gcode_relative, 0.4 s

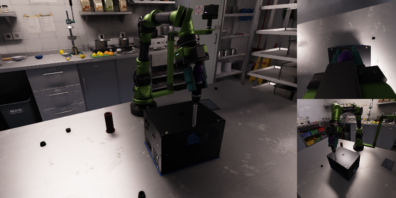R 499 -19 333, 42 1 -91, -1 -100 -1, 34. Camera 886 -369 524, -83 38 -42, 43 90 -3

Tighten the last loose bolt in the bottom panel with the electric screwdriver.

G91 G1 X1.0 Y1.8 Z-0.4 A0.0 B0.0 C0.0 S24.8
